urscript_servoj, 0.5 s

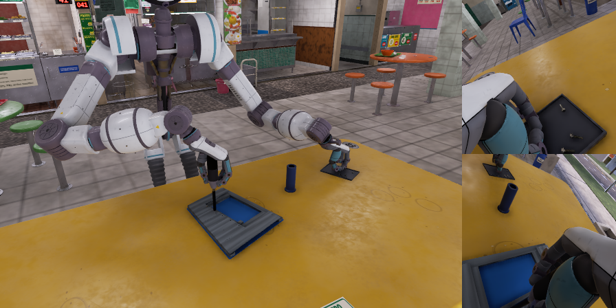R joints 62 37 -59 113 55 -69 3, 606 -9 909, -1 -6 -100, 52 86 -5, 23, tips 20 31 152, 33 72 153, 8 77 154. L joints 20 34 5 95 -5 -98 96, 557 637 763, 11 4 -99, 19 -98 -2, 0, tips 25 -50 132, 28 -66 135, 9 -56 79. Torso joints 519. Base. Camera 1529 -368 1458, -83 38 -42, 43 90 -3
servoj([1.0833, 0.6512, -1.0237, 1.9738, 0.9559, -1.2021, 0.0540]) # right
rq_move(205) # right
set_thumb([0.020, 0.031, 0.152]) # right
set_index([0.033, 0.072, 0.153]) # right
set_middle([0.008, 0.077, 0.154]) # right
servoj([0.3415, 0.5942, 0.0854, 1.6620, -0.0812, -1.7062, 1.6787]) # left
rq_move(255) # left
set_thumb([0.025, -0.050, 0.132]) # left
set_index([0.028, -0.066, 0.135]) # left
set_middle([0.009, -0.056, 0.079]) # left
set_torso([0.519])
set_base([0.000, 0.000, 0.0000])

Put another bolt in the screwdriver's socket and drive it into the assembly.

servoj([1.0844, 0.6510, -1.0235, 1.9750, 0.9560, -1.2040, 0.0553]) # right
rq_move(238) # right
set_thumb([0.022, 0.061, 0.143]) # right
set_index([0.031, 0.058, 0.148]) # right
set_middle([0.008, 0.061, 0.147]) # right
servoj([0.2890, 0.6506, 0.0833, 1.7606, -0.0290, -1.6645, 1.5550]) # left
set_thumb([0.026, -0.053, 0.131]) # left
set_index([0.028, -0.064, 0.133]) # left
set_base([0.000, 0.000, -0.0002])
